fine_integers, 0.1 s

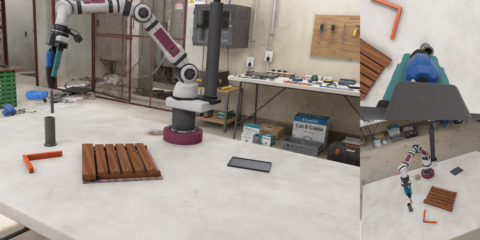R 432 -312 286, 25 -5 -97, -20 -98 0, 31. Camera 1323 849 468, -81 -53 -24, -56 83 5
43201,-31164,28558,30732,-3087,3978,3103

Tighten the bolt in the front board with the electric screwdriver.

44918,-26697,29250,31039,-1347,4066,2100
